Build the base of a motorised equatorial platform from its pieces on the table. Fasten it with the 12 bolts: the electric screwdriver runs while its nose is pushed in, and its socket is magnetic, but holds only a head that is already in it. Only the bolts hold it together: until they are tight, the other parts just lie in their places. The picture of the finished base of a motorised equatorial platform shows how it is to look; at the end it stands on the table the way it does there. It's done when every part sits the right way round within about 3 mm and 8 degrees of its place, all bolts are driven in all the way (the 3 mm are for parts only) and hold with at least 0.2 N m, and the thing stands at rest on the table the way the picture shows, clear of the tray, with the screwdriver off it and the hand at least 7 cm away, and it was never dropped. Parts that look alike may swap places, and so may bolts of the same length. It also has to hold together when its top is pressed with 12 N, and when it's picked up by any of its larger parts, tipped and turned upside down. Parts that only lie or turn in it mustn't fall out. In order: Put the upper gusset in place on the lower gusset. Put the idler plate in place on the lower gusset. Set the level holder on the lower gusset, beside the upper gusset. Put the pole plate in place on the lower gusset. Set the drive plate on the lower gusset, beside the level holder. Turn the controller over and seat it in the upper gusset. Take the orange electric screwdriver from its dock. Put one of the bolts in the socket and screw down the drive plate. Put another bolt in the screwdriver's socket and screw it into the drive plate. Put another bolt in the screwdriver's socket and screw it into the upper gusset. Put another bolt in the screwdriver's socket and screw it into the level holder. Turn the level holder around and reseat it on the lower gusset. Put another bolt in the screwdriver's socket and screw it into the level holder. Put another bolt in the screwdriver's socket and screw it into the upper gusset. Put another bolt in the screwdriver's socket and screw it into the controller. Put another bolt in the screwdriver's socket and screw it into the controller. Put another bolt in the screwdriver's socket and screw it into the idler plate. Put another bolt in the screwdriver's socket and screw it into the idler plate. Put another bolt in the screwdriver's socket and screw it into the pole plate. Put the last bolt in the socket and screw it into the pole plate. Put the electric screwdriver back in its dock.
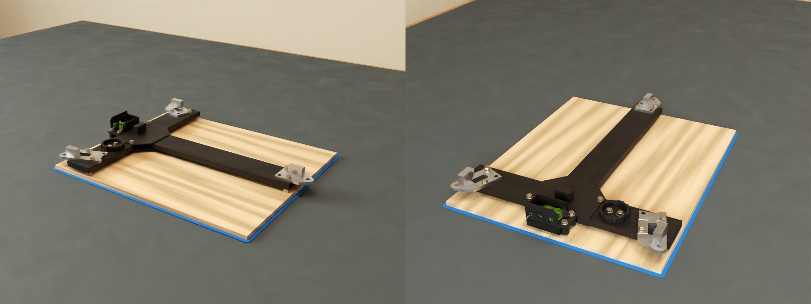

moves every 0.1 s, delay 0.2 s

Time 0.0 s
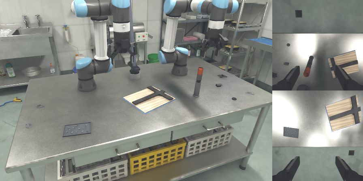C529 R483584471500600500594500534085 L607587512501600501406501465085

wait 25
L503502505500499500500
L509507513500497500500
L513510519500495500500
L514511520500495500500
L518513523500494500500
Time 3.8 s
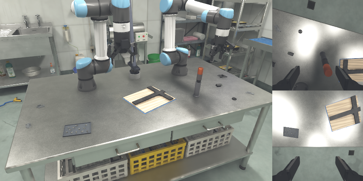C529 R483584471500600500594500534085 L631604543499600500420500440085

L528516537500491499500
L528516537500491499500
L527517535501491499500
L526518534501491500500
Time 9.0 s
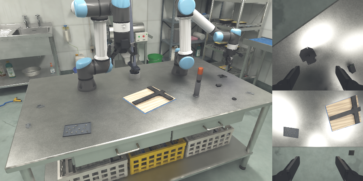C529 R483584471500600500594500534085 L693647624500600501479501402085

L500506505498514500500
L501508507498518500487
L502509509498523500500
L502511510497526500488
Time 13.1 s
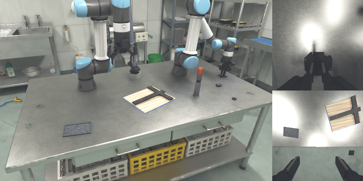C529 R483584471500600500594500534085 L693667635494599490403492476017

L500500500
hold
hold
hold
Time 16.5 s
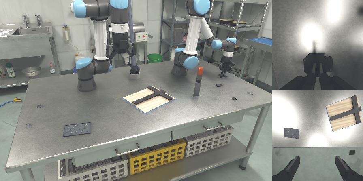C529 R480585472499600500595500532085 L693666635494599489403492476007

R464518507500509500500 L476471478501516500500
R458521510500510500500 L472473475501519500500
R455521510499510500500 L471474473500520500500
R456521509499510501500 L471475473499519500500
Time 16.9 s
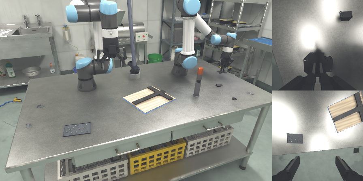C529 R467592474500600500598500521085 L686655629494599491401493491007

R457521508500510501500 L470475473500519500500
R458521509500510501500 L470476473500520500500
R457520511500511501500 L472474473500520500500
R457521511500510501500 L473473473500520500500
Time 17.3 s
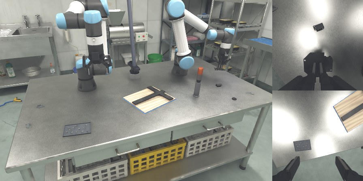C529 R448602478500600500600500506085 L673643617493600493402495520007

R455523509500510500500 L471472472500520500500
R455523508500510500500 L468476472500520500500
R456521509500510501500 L465480473499520500500
R457519509500510501500 L463485476499520500500
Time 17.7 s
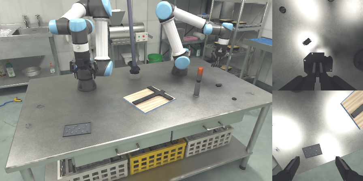C529 R429611483501600500600500490085 L661632605493600496413496549007

R457520508500510501500 L460489477499521500500
R458521507500511501500 L457494479500521500500
R458522507500511501500 L455498482500520500500
R458522508500510501500 L455499484499519500500
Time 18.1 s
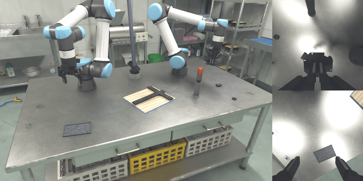C529 R409621487501600500597499475085 L644625594494600498432497573007

R456523509500510501500 L456499484499520500500
R456522509500510501500 L456498484500520500500
R455520510500510501500 L455499484500520500500
R455519509500510501500 L454501484499520500500
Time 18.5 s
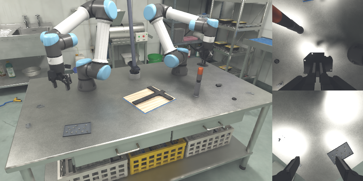C529 R390631491501600500591499459085 L625624587495600500457498590007

R456521508500510501500 L455503484499519501500
R459521506500509502500 L457505483499519500500
R468517505500508502500 L458508483499520500500
R475513504500506501500 L458513484499520500500
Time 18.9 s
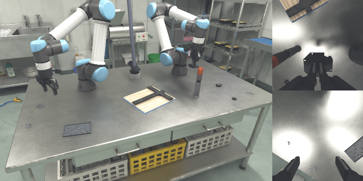C529 R371640495501600500584499446085 L605624580496600501486498599007

R477510504500505501500 L459518485499520500500
R482508504500504501500 L459521485499520500500
R491504503 L460522483499519501500
L460523482499519501500
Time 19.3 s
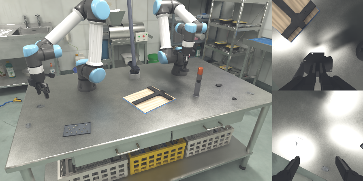C529 R358646497500600500578500437085 L586630573498600502517498599007

L460523481498520500500
L460521481498520500500
L460520481499519501500
L461520482499519501500
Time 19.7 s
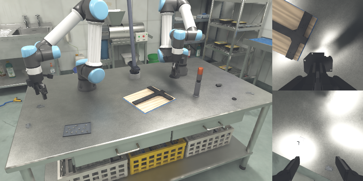C529 R356647498500600500577501436085 L568639566500600502545498589007

L465521483498518501500
L470522485499516501500
L475522488499513500500
L483521492499509501500
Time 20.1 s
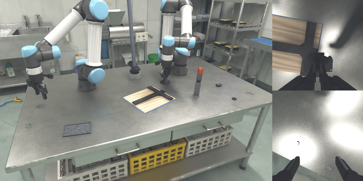C529 R356647498499600500577501436085 L552648558500600501569499573007

L492519495499504501500
L499514498
L501507499
hold
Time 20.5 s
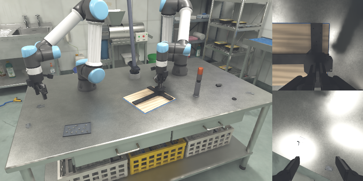C529 R356647498499600500577501436085 L544657554500600501578499562007

hold
hold
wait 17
L499503502
L498508504
